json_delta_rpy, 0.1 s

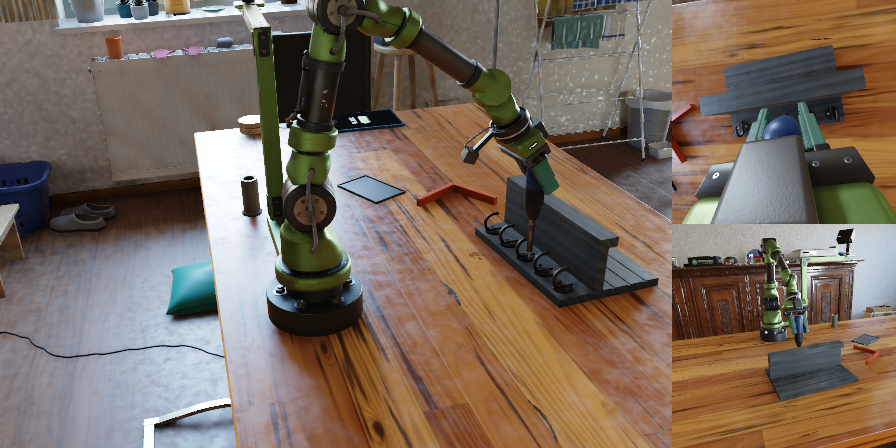R 440 32 939, 53 4 -85, 9 -100 1, 40. Camera -171 -1057 1447, 18 88 -44, 97 -22 -4

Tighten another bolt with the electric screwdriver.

{"arm": {"position": {"x": 0.2, "y": 0.0, "z": -1.7}, "grip": 0.00}}
